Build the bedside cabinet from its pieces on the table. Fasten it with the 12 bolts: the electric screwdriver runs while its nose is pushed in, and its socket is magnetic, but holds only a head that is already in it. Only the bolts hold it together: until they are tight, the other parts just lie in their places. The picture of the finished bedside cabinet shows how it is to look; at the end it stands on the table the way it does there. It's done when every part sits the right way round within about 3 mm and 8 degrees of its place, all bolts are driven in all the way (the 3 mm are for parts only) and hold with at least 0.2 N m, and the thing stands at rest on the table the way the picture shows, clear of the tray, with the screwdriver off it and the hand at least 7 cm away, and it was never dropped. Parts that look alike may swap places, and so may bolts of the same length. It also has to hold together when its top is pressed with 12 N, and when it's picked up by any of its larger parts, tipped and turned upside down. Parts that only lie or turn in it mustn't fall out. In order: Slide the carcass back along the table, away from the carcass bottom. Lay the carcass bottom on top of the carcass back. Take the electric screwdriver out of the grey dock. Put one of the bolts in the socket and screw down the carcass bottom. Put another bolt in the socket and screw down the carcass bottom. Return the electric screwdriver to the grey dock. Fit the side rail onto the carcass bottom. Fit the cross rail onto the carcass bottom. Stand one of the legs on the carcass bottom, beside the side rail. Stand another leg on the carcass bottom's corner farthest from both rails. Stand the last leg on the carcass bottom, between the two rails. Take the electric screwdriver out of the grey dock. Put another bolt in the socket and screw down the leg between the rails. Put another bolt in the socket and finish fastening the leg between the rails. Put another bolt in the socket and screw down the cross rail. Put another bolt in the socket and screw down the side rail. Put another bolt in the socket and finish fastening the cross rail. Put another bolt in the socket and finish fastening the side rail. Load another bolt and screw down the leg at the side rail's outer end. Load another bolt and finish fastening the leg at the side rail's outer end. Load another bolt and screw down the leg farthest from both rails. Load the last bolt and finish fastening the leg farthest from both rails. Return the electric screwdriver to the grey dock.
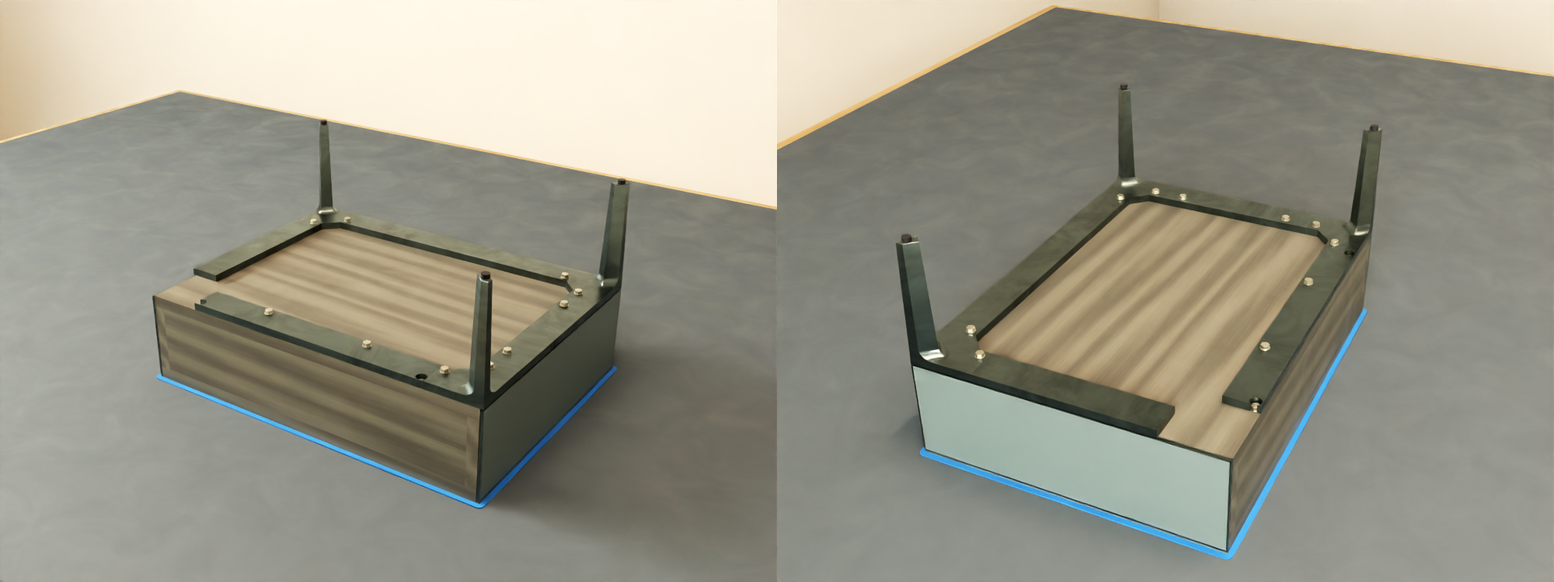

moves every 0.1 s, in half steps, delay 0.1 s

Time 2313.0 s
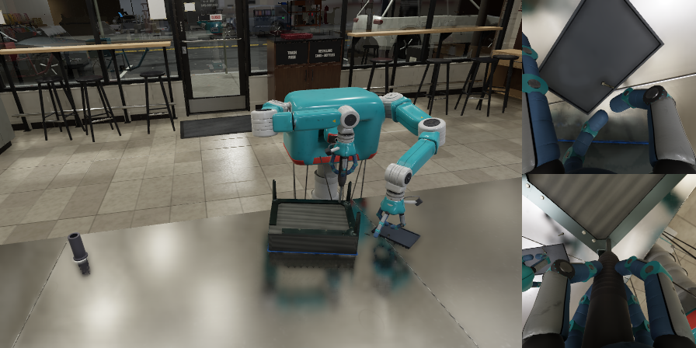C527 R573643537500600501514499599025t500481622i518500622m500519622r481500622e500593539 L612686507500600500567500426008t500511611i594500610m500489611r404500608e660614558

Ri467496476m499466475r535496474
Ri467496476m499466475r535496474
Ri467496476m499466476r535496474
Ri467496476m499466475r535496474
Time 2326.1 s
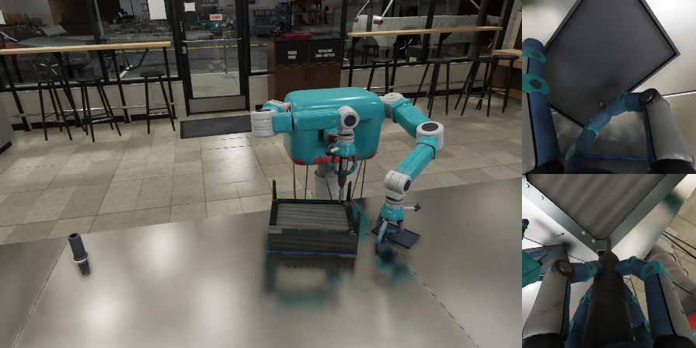C527 R573643537500600501514499599025t500481622i518500622m500520622r481500622e500593539 L613692507500600500572500430000t500505611i584500618m500494611r417500618e660617559

Ri467496476m499465475r535497474
Ri467496476m499465475r535497474 Li496500502r504500502
Ri467496476m499465475r535497474 Li496500502r504500502
Ri467496476m499465475r535497474
Ri467497476m499465475r535497474
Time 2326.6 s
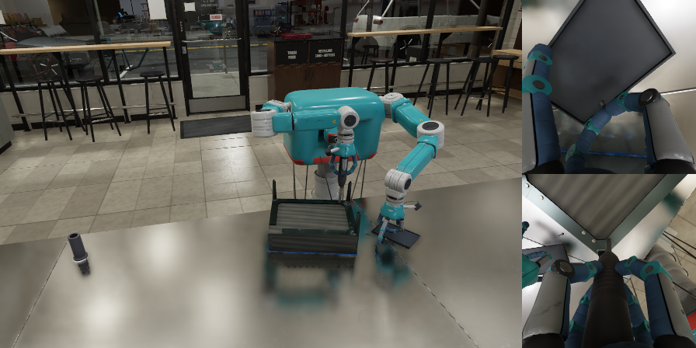C527 R573643537500600501514499599025t500481622i518500622m500520622r481500622e500593539 L613691507500600500572500430000t500505611i577500621m500494611r423500621e660617559

Ri467497476m499465475r535497474
Ri467497476m499465475r535497474
Ri467497476m499465475r535497474
Ri467497476m499465475r535497474
Ri467497476m499465475r535497474
Ri467497476m499465475r535497474
Ri467497476m499465475r535497474
Ri467497476m499465475r535497474
Ri467497476m499465475r535497474
Rt500525484i467497476m499465475r535497474
Ri467497476m499465475r535497474
Ri467497476m499465475r535497474
Ri467497476m499465475r535497474
Ri467497476m499465475r535497474
Ri467497476m499465475r535497474
Ri467497476m499465475r535497474
Ri467497476m499465475r535497474
Ri467497476m499465475r535497474
Ri467497476m499465475r535497474
Ri467497476m499465475r535497474
Ri467497476m499465475r535497474 L500492500
Ri467497476m499465475r535497474 L500484500499504502500m500508494
Ri467497476m499465475r535497474 L499484502496514503500
Ri467497476m499465475r535497474 L498488504495524504500
